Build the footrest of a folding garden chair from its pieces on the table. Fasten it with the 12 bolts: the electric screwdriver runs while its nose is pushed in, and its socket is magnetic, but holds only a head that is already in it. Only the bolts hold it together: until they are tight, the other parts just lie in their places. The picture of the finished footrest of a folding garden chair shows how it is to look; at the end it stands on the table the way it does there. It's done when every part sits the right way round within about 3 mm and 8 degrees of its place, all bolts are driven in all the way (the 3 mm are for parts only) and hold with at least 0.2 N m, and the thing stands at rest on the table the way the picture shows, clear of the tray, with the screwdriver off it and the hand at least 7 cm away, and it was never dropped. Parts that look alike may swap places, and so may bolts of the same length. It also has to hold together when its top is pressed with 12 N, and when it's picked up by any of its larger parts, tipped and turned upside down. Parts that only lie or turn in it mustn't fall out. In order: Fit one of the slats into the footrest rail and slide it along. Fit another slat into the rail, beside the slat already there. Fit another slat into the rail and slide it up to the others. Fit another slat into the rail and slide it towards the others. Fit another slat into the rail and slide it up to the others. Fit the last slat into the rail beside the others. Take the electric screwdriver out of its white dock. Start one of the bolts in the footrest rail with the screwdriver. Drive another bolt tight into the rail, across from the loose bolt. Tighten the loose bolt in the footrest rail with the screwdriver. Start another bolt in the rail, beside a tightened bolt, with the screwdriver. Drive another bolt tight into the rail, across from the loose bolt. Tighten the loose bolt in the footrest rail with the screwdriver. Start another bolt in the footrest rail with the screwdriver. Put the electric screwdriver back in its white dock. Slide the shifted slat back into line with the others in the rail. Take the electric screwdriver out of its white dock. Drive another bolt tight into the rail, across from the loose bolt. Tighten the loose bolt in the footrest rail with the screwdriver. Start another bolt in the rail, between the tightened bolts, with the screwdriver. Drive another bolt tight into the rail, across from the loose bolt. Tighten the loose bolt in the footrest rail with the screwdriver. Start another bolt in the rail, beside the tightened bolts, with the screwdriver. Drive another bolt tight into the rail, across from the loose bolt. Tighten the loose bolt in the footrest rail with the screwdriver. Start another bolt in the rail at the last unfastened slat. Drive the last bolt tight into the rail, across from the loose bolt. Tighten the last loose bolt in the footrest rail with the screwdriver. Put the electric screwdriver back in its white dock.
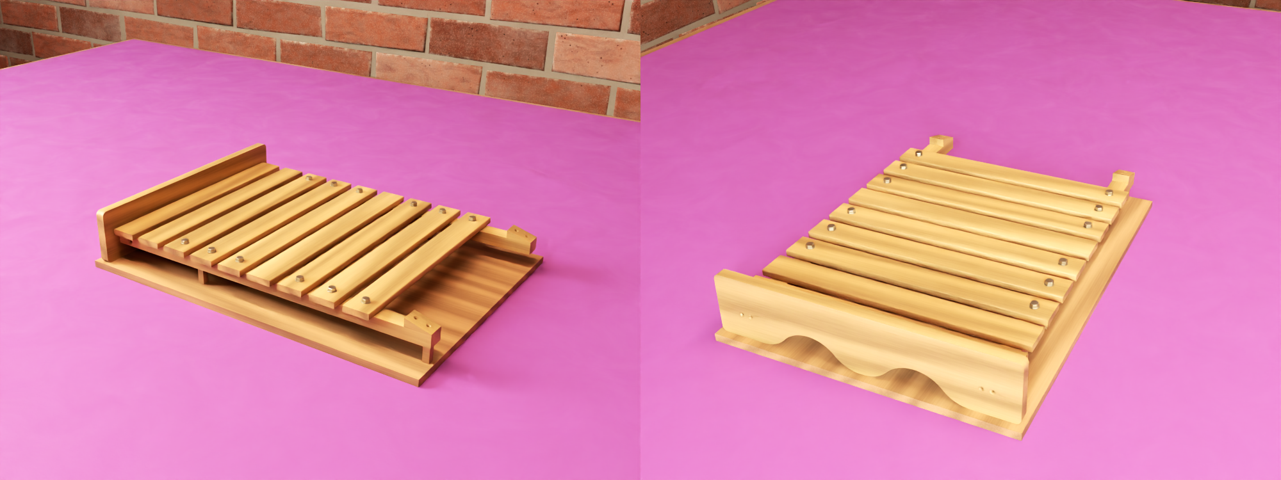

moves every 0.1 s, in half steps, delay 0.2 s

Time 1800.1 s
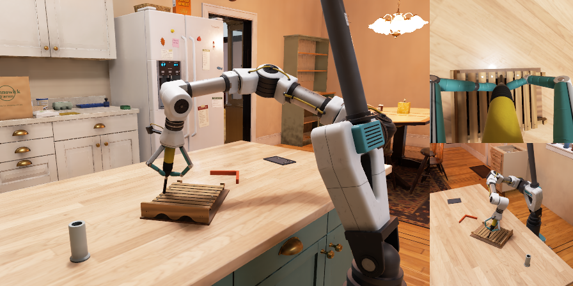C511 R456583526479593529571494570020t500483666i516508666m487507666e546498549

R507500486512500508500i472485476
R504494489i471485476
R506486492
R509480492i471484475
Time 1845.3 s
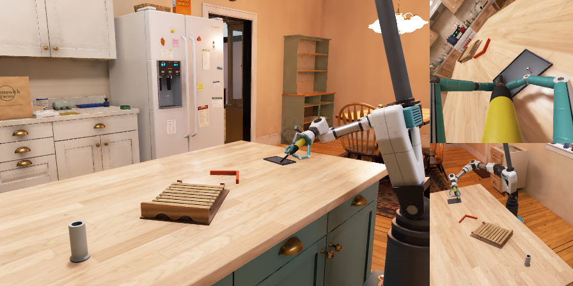C511 R592599669428545447522587544020t500483666i515507666m487507666e723545667

R504498499493506491500
R507498502487510487500
R506496501489508489500
hold
R498496497
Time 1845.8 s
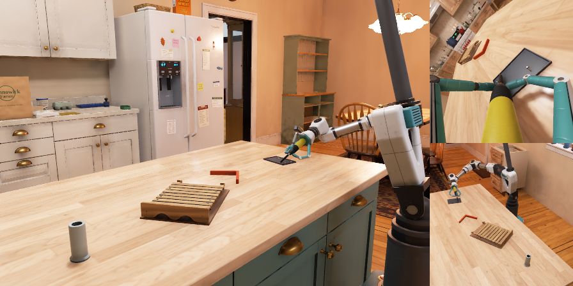C511 R592599669428545447525588540020t500483666i515507666m487507666e723545667

R495496494
R494496492
hold
R496494495
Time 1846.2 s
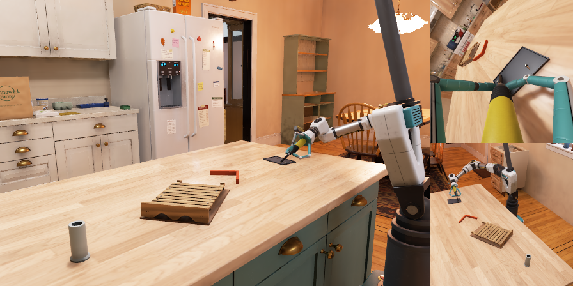C511 R592599669428545447528589537020t500483666i515507666m487507666e723544667

Ri473482477
R496492495
hold
R499492496
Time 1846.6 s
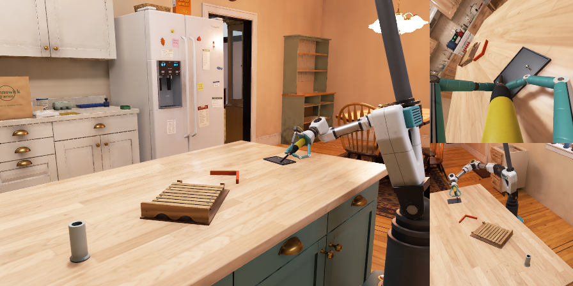C511 R592598669428545447528589537020t500483666i515507666m487507666e723544667

R502492499
R506492501
R508490501
R510488500
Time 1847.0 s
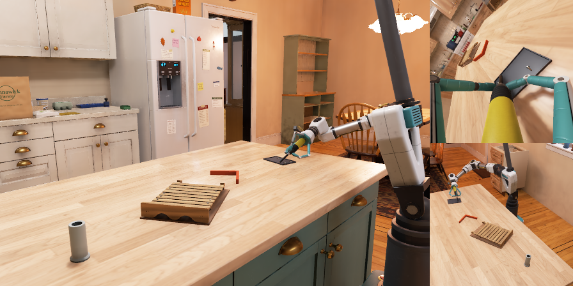C511 R591598669428545447528589537020t500483666i515507666m487507666e723544667

R512486496
R513484490
R511486489
R508488491
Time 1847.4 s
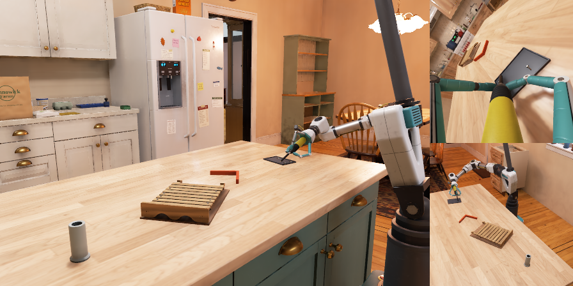C511 R593597669428545447528588537020t500483666i515507666m487507666e725544666

hold
hold
hold
hold
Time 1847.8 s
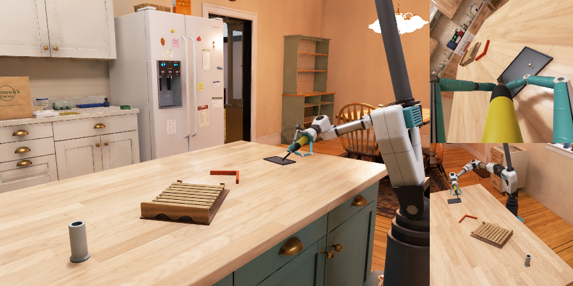C511 R594595668428545447528588537020t500483666i515507666m487507666e726543666

hold
hold
hold
hold
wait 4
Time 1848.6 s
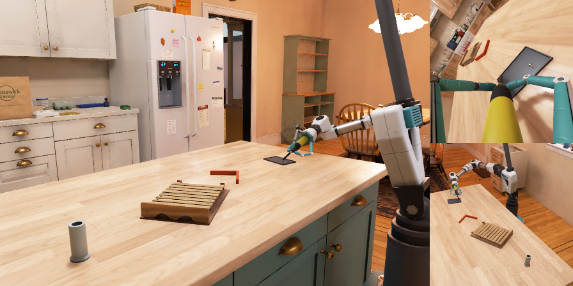C511 R594595668428545447528588537020t500483666i515507666m487507666e726543666

hold
hold
hold
Rm518488486
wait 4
R500492497
R500476497
R500458497e500486500
R502438496
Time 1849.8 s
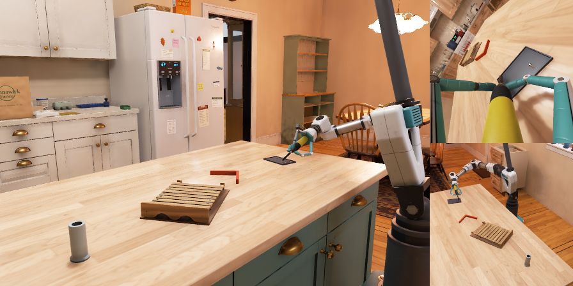C511 R594595668428545447528588537020t500483666i515507666m487507666e726543666

R501430494
R500436497
R499450498
R500468497
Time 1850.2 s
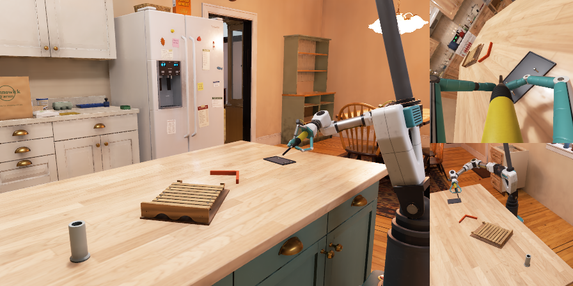C511 R594586668428545447528588537020t500483666i515507666m487507666e727540666

R500482497
hold
hold
hold
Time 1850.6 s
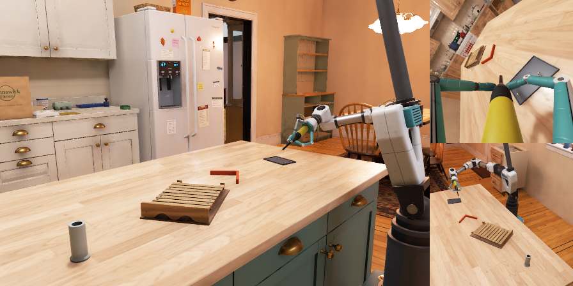C511 R594581668428545447528588537020t500483666i515507666m487507666e727539666

hold
B500501500
B500509500
B500523500
B500539500
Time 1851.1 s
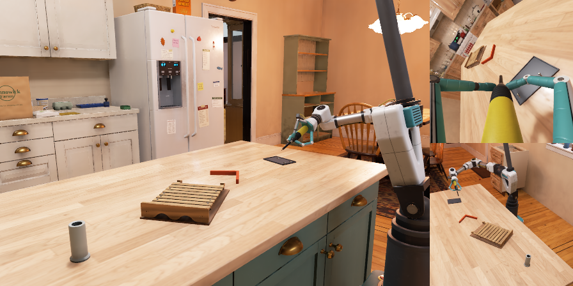C511 R594581668428545447528589537020t500483666i515507666m487507666e726539665

B500551501
B500558501
B501559501
B501555500
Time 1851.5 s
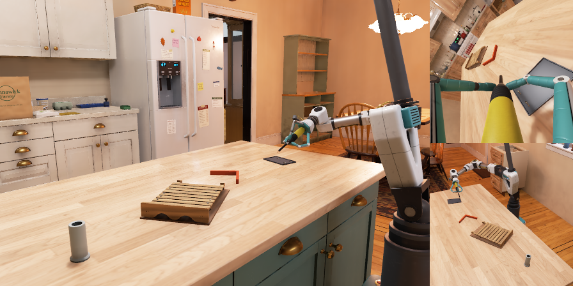C511 R582581655428545447528589537020t500483666i515507666m487507666e712539650

B500546500
B500534500
B500522501
hold
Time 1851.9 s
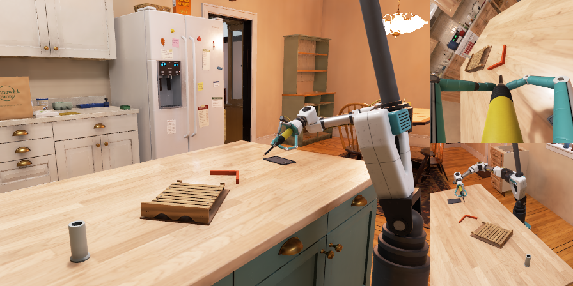C511 R565581636429546447529588538020t500483666i515507666m487507666e699540634

hold
hold
hold
hold
